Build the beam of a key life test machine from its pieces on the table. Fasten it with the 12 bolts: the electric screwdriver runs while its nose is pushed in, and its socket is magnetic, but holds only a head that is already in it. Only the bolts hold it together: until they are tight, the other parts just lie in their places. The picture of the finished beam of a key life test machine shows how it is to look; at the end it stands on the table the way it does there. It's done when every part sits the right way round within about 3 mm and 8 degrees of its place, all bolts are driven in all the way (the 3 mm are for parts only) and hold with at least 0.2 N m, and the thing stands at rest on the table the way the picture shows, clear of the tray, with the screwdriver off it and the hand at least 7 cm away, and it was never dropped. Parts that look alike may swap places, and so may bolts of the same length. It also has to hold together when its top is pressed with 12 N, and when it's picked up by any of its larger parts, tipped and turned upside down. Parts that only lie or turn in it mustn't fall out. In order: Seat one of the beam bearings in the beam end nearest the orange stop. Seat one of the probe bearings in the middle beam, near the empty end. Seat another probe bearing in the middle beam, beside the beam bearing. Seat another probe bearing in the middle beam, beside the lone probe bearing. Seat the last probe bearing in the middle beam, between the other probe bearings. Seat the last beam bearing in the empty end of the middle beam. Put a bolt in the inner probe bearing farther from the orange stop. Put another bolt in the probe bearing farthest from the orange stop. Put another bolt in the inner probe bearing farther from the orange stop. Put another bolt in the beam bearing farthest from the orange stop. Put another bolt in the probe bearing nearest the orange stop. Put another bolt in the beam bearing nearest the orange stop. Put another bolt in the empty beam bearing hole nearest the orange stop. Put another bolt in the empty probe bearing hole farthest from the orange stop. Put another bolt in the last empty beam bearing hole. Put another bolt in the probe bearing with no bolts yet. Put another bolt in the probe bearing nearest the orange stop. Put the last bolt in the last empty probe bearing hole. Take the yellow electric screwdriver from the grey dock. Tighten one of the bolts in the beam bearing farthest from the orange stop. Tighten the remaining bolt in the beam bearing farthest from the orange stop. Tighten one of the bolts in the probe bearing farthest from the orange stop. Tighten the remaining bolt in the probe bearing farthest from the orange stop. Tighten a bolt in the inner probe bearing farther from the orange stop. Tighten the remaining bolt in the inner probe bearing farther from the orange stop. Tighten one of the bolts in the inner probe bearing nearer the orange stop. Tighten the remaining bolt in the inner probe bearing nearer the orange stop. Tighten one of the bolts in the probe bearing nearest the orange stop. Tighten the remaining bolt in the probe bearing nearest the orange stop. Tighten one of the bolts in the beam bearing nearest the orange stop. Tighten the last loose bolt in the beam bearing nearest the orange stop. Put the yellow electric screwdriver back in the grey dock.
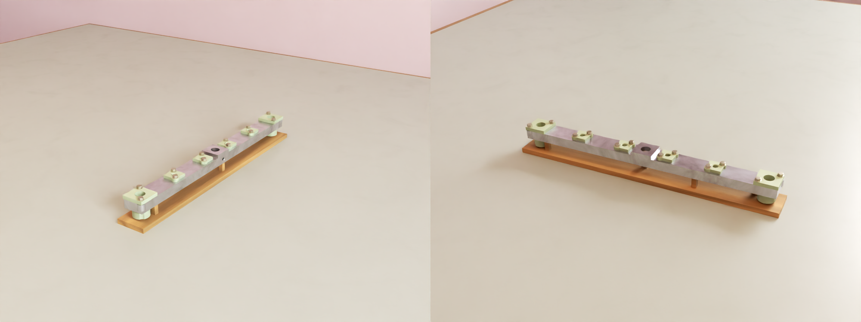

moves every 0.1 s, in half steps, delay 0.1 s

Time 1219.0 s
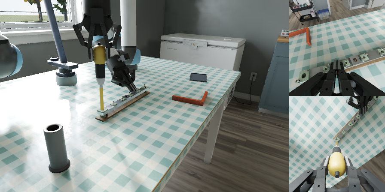C523 R467529396500600500598500521036 L490572443559563449428511431002

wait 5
R500502500
R500506500
R500510500
R500512500
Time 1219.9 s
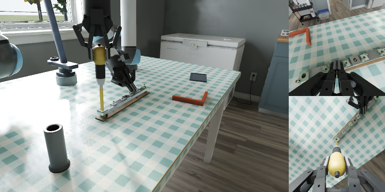C523 R467529396500600500598500521036 L490572443559563449428511431002

hold
hold
hold
R499508498
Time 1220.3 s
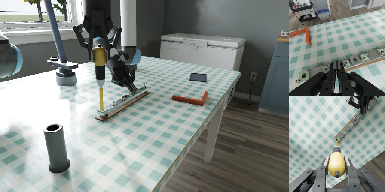C523 R467530397500600500598500521036 L490572443559563449428511431002

R497508499
R500508500
hold
R499508498
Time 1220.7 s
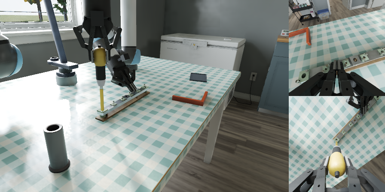C523 R467530396500600500598500521036 L490572443559563449428511431002

R497508499
hold
R500508500
R500510500
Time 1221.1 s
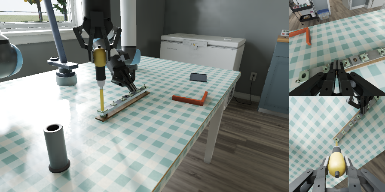C523 R467531396500600500598500521036 L490572443559563449428511431002

hold
hold
hold
hold
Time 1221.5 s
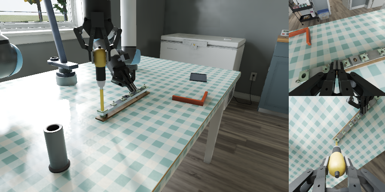C523 R467531397500600500598500521036 L490572443559563449428511431002

R499508498
R499510498
hold
hold
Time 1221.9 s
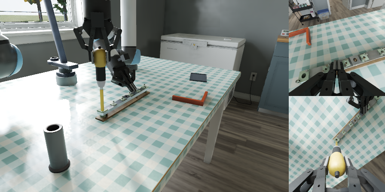C523 R467531396500600500598500521036 L490572443559563449428511431002

hold
hold
hold
hold
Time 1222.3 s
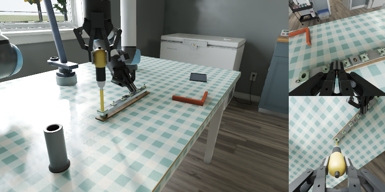C523 R467531396500600500598500521036 L490572443559563449428511431002

R497510499
hold
hold
R500508500
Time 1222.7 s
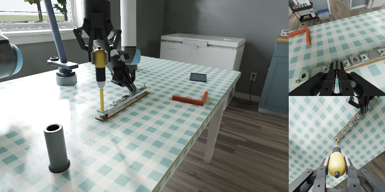C523 R467532396500600500598500521036 L490572443559563449428511431002

hold
hold
R499510498
hold
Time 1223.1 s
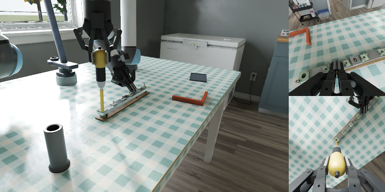C523 R467532397500600500598500521036 L490572443559563449428511431002

hold
hold
hold
hold
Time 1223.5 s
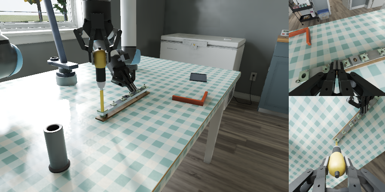C523 R467532396500600500598500521036 L490572443559563449428511431002

hold
hold
hold
R498510501
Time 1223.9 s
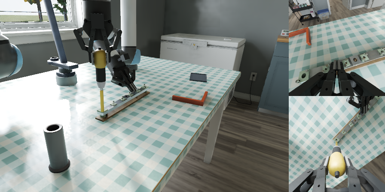C523 R467532396500600500598500521036 L490572443559563449428511431002

hold
R499508498
R499508498
hold
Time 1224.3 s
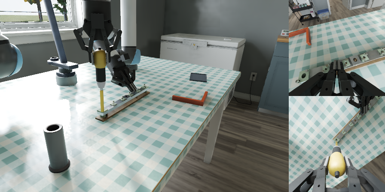C523 R467532396500600500598500521036 L490572443559563449428511431002

hold
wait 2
R500510500
hold
hold
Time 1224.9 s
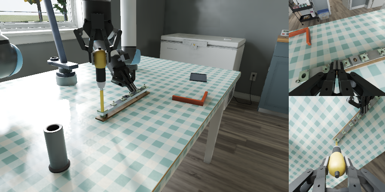C523 R467532396500600500598500521036 L490572443559563449428511431002

R497508499
hold
hold
hold
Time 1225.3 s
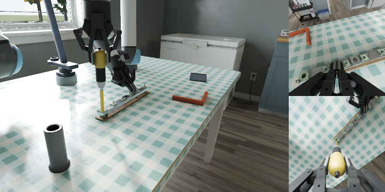C523 R467532396500600500598500521036 L490572443559563449428511431002

hold
hold
hold
hold
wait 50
